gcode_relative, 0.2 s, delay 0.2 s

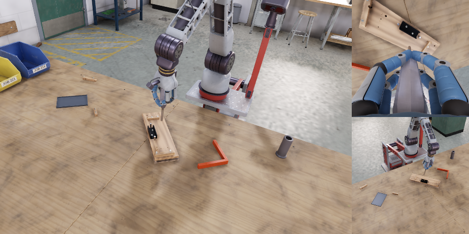R 768 -97 191, -15 -9 -98, -30 -94 13, 0, tips 21 -2 144, 18 7 145, -18 3 145, -18 -6 144. Base. Camera 1562 265 764, -75 -28 -59, -42 91 9

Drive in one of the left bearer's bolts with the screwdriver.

G91 G1 X9.4 Y6.5 Z2.6 A2.2 B-0.9 C13.6 S0.0
